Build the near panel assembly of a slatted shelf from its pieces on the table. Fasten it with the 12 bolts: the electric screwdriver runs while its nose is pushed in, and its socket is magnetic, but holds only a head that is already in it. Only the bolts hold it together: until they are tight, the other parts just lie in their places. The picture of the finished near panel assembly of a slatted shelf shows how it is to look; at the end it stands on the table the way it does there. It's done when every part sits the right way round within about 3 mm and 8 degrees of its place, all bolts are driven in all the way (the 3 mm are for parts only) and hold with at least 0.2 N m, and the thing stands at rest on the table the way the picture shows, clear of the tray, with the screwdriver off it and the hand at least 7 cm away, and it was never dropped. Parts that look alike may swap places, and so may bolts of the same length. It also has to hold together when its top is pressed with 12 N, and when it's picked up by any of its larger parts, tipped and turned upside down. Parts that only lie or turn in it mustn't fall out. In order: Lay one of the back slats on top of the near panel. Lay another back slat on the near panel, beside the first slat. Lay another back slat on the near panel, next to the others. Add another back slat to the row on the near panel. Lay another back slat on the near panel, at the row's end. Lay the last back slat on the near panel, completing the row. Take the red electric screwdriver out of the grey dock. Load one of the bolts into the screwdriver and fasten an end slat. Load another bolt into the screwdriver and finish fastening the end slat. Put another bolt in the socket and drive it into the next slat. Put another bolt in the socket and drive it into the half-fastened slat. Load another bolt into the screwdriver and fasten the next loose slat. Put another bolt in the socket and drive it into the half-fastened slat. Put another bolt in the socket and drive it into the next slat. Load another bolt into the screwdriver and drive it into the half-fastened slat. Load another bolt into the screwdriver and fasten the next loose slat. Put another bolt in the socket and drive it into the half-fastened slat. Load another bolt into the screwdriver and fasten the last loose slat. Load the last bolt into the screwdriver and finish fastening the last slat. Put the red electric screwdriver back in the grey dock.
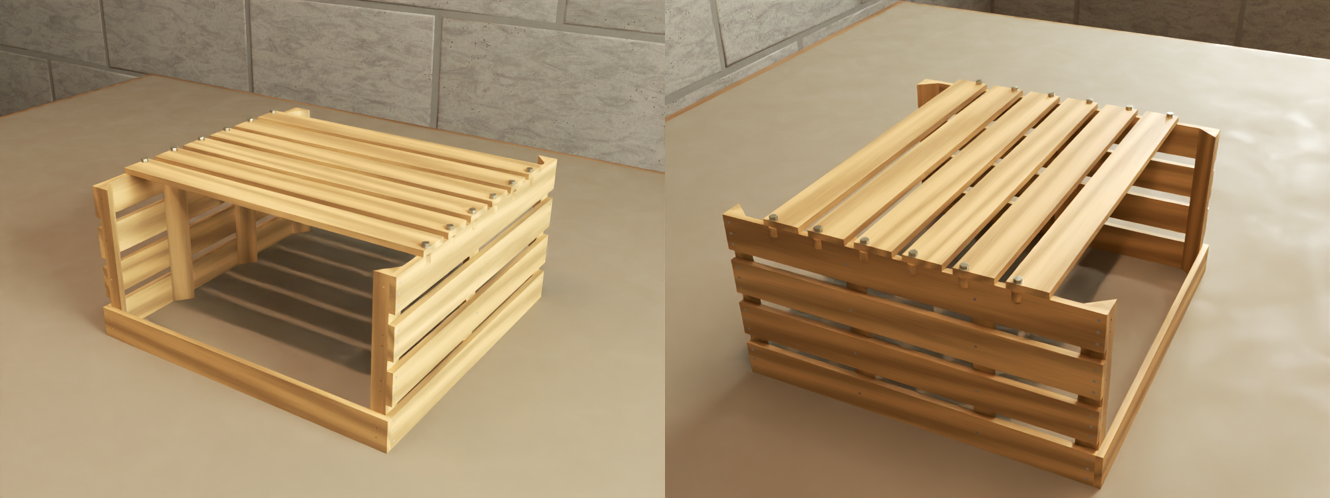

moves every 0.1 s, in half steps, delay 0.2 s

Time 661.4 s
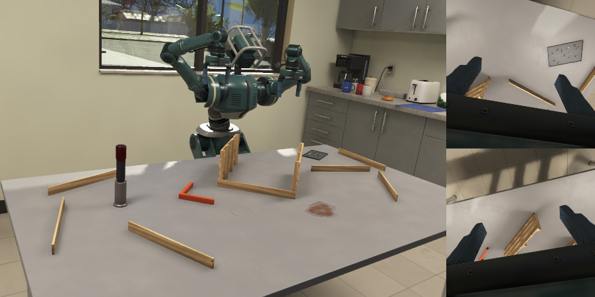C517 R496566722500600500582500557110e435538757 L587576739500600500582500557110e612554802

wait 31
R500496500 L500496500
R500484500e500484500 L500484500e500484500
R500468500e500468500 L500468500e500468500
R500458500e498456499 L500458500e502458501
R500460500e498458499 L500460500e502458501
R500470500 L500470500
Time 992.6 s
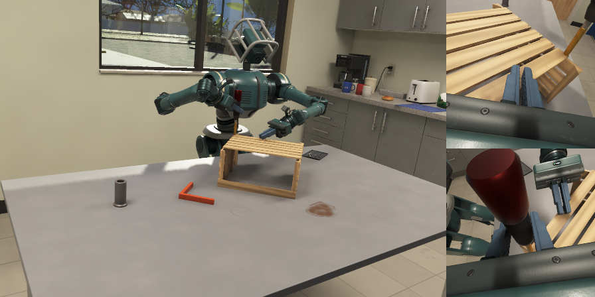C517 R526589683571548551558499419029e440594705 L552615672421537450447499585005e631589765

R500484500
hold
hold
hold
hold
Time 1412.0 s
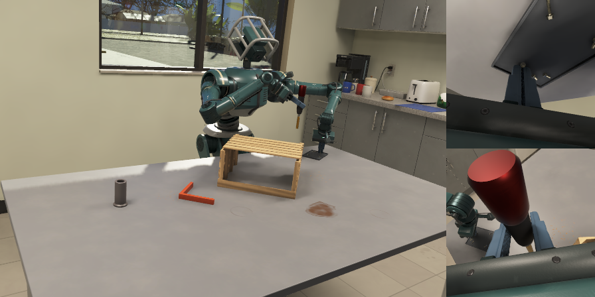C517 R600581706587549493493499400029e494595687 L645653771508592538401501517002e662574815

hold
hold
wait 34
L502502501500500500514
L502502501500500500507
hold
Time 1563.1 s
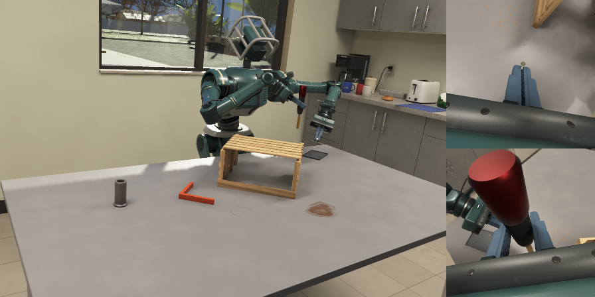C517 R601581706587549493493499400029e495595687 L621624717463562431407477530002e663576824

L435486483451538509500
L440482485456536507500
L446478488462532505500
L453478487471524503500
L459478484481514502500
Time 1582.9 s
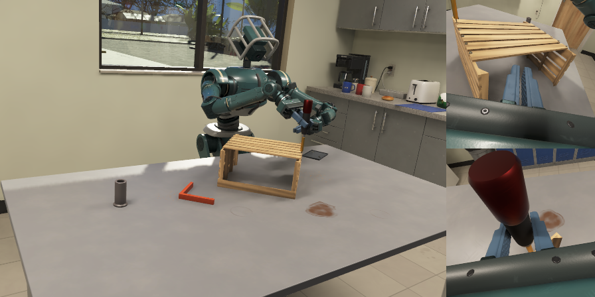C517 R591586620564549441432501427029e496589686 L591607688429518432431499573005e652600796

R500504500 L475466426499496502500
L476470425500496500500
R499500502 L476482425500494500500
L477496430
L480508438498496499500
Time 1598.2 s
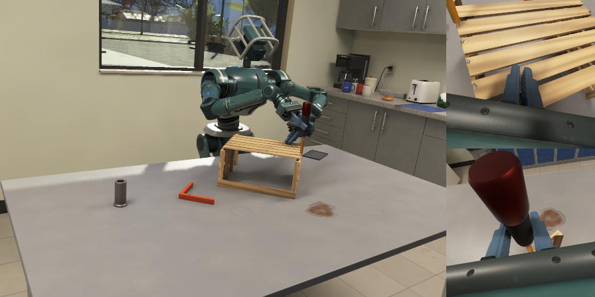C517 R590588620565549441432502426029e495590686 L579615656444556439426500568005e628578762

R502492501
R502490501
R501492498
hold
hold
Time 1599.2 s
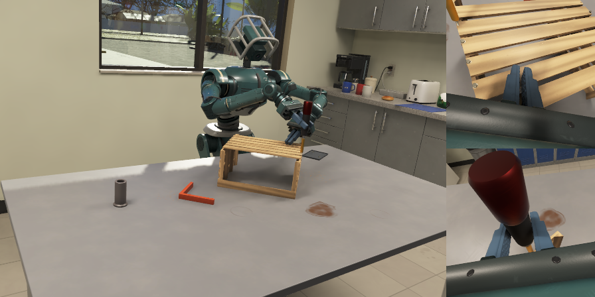C517 R591587620565549441432501426029e496589686 L579615656444556439426500568005e628578762

hold
hold
hold
hold
hold
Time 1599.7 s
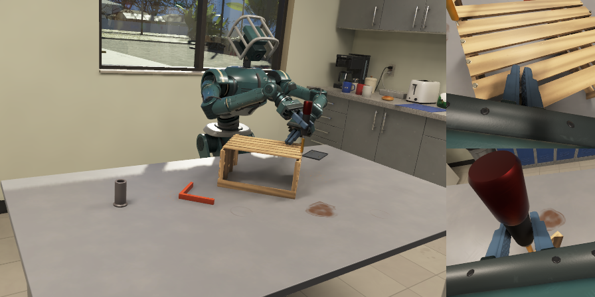C517 R591587620565549441432501426029e496589686 L579615656444556439426500568005e628578762

R501500503
hold
R500500504
R500498504
R502498505
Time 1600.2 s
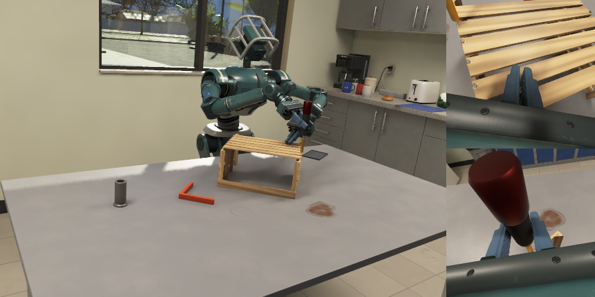C517 R591587620564549441432501427029e495589686 L579615656444556439426500568005e628578762

R502498505
R501498507
hold
hold
hold
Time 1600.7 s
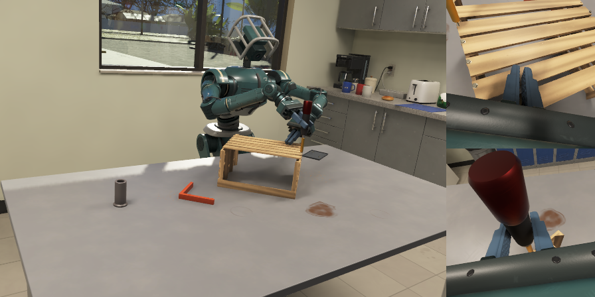C517 R591586621564548441432501427029e495590686 L579615656444556439426500568005e628578762

hold
hold
hold
hold
hold
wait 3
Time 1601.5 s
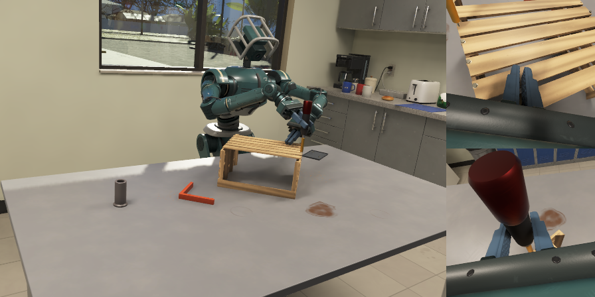C517 R591586621565549441432501426029e495590686 L579615656444556439426500568005e628578762

hold
hold
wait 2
R501498498
R499498497
R499498497
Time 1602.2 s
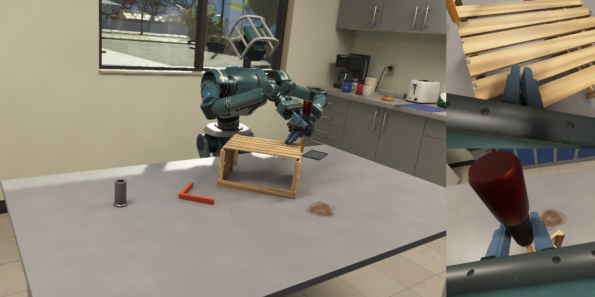C517 R591586621565549441432501426029e495590686 L579615656444556439426500568005e628578762

R497498496
R500498496
R500498496
R500500496
R498500495
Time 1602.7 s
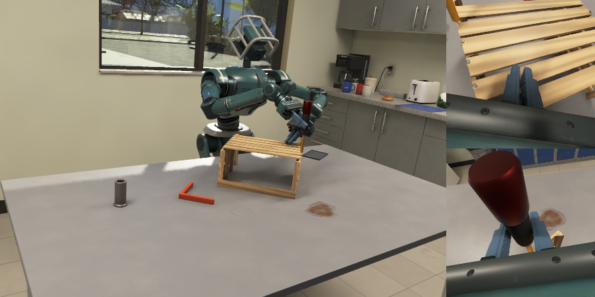C517 R591587620565549442432501426029e495589686 L579615656444556439426500568005e628578762

R498498495
R498498495
hold
hold
hold
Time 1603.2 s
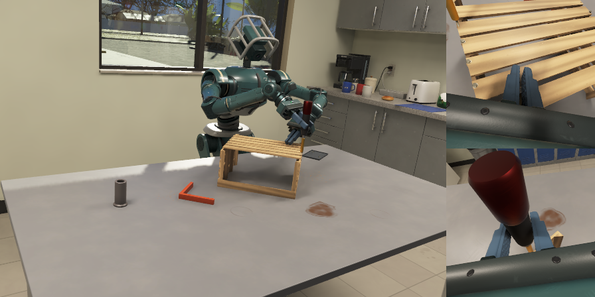C517 R591586620565550442432502426029e496589686 L579615656444556439426500568005e628578762

hold
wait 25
R498500495
hold
hold
hold
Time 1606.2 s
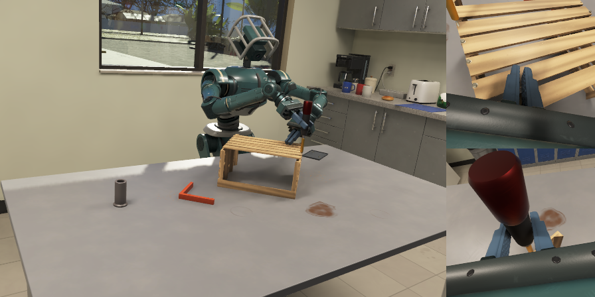C517 R590587620565550442432503426029e496589686 L579615656444556439426500568005e628578762

hold
hold
hold
hold
hold
hold
hold
hold
R500500496
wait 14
R498500495
hold
hold
hold
hold
hold
hold
hold
hold
hold
hold
hold
hold
hold
R499500493
hold
hold
hold
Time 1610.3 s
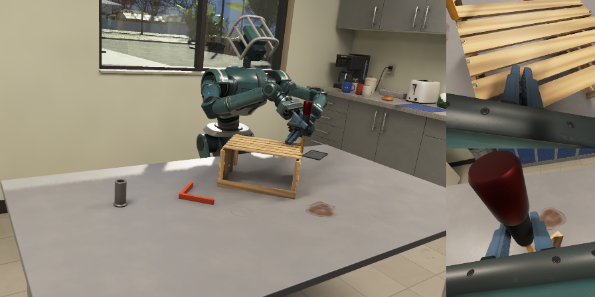C517 R590587619565550442432503426029e496589686 L579615656444556439426500568005e628578762

R499498497
hold
hold
hold
R499500497
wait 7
R500500500
R499500502
R501502503
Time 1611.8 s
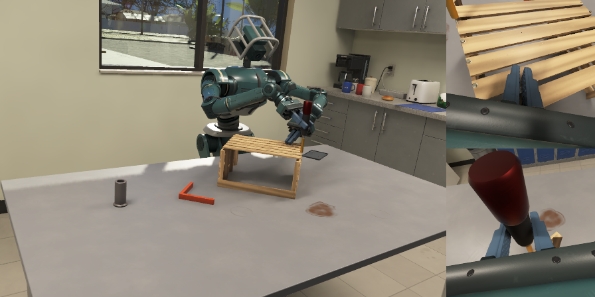C517 R590586619565550442432502426029e496589686 L579615656444556439426500568005e628578762

R501502503
R501502503
R500500504
R501502503
R500502500
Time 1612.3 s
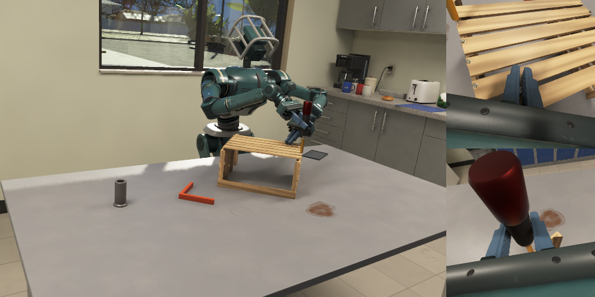C517 R590587620565549441432501426029e495589686 L579615656444556439426500568005e628578762

R500504500
R499504502
hold
R499502502
R498504499
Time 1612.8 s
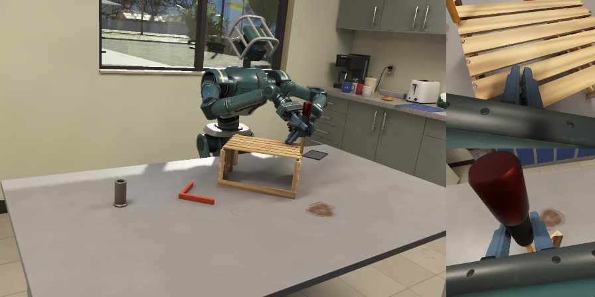C517 R590588620565549441432501426029e495590686 L579615656444556439426500568005e628578762

R498506499
hold
R500508500
hold
hold
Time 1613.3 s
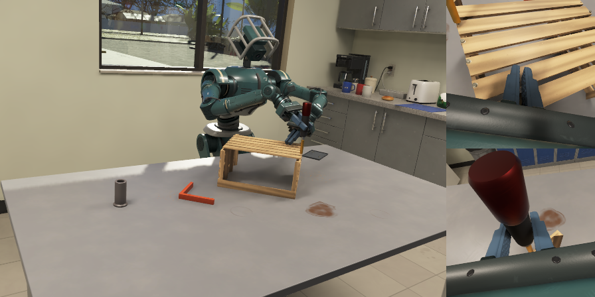C517 R590588620565548441432501426029e495590686 L579615656444556439426500568005e628578762

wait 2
R498506499
hold
R500508500
hold
R500510500
R501510498
hold
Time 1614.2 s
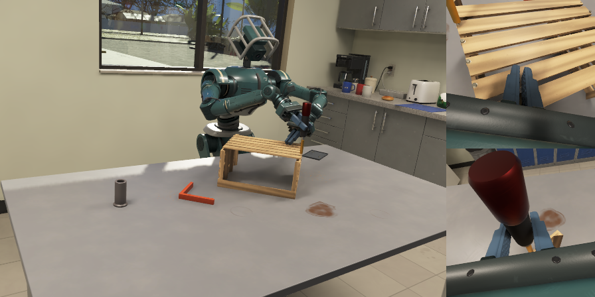C517 R590588620565548441432501426029e494591686 L579615656444556439426500568005e628578762

R500508500
R500510500
hold
hold
R501510498
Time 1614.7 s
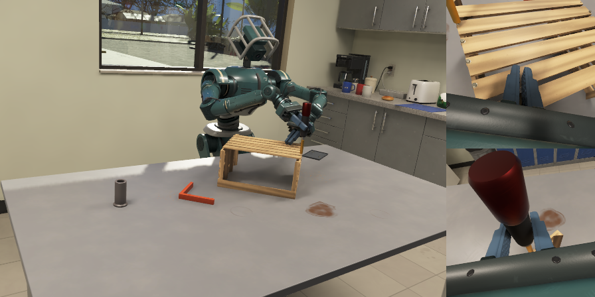C517 R590588620565548441432501426029e494591686 L579615656444556439426500568005e628578762

hold
R501510498
hold
hold
R500512500
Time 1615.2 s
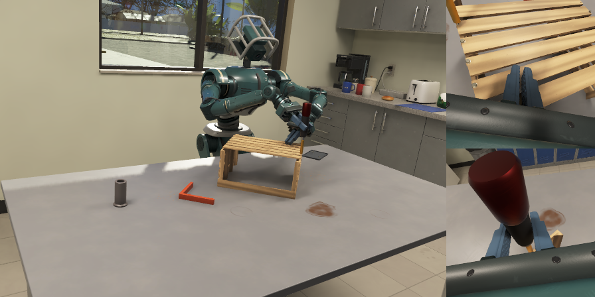C517 R590588620565548441432501426029e494591686 L579615656444556439426500568005e628578762

hold
hold
hold
R501512498
hold
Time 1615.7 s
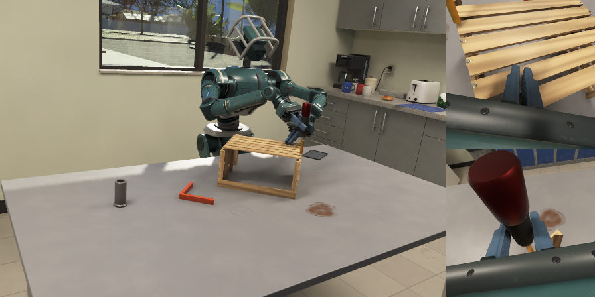C517 R590589620565548441432501426029e494591686 L579615656444556439426500568005e628578762

hold
hold
hold
hold
hold
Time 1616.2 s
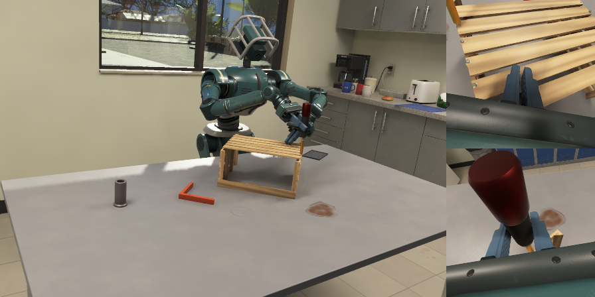C517 R590589620565548441432501426029e494591686 L579615656444556439426500568005e628578762

R500510500
R500512500
hold
hold
R501512498
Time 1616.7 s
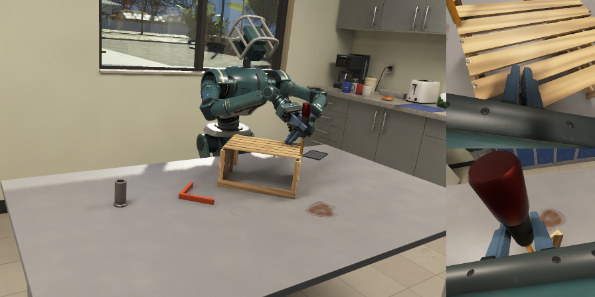C517 R590589620565548441432501426029e494591686 L579615656444556439426500568005e628578762

hold
R499512497
hold
hold
hold
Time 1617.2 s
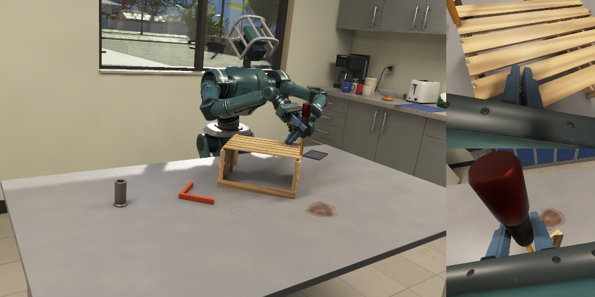C517 R590589620565548441432501426029e494591686 L579615656444556439426500568005e628578762

hold
hold
R500512500
hold
hold
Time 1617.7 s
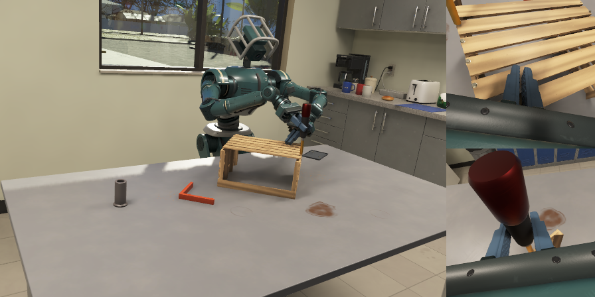C517 R590589620565548441432501426029e494591686 L579615656444556439426500568005e628578762

hold
hold
hold
R501512498
hold
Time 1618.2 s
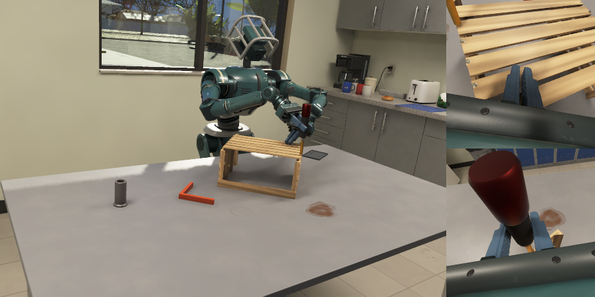C517 R590589620565548441432501426029e494591686 L579615656444556439426500568005e628578762

hold
hold
R501512498
hold
hold
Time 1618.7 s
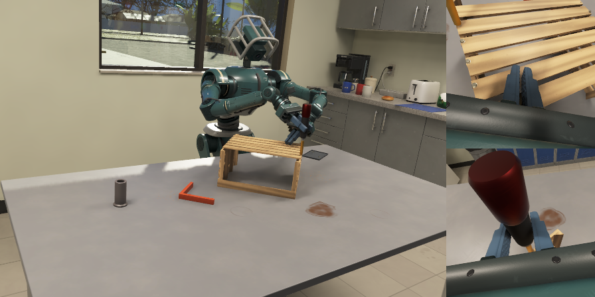C517 R590590620565548441432501426029e494591686 L579615656444556439426500568005e628578762

hold
hold
hold
hold
hold
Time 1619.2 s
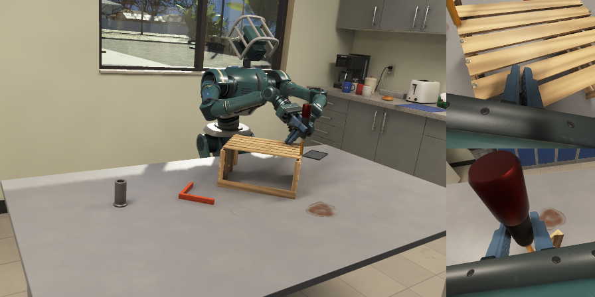C517 R590590620565548441433501426029e494591686 L579615656444556439426500568005e628578762

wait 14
R501510498
R501508498
R503504499
R503500499 L500504500
R503498499502496501500
R502496501500490500500
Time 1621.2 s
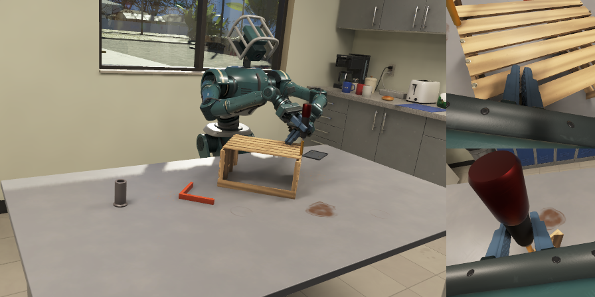C517 R590589620565548441432501426029e495591686 L579615656444556439426500568005e628578762

R502492501500490500500
R501490503500494500500
R501480503500496500500
R499472502
R498478499
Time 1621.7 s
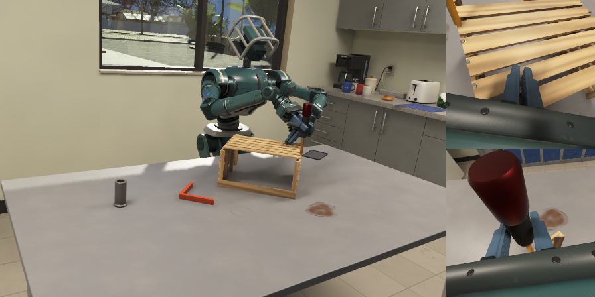C517 R591587620568549446437501422029e495590686 L579615656444556439426500568005e629578762

R501484498
R500490500
hold
hold
hold
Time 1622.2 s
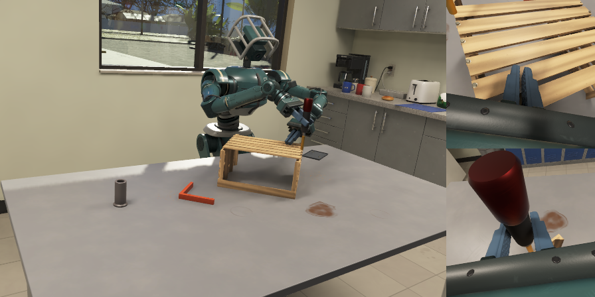C517 R591584620568549446437501422029e495588686 L579615656444556439426500568005e629578762

hold
hold
R500500500
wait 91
R500496500 L500502500
R501492503 L500498500
R502482510498498499500 L504486502
R501472521498494499500 L508472506501502503506
R501462541500490500500 L518464518500504504500
R503458560500486500500 L528468530501506507500
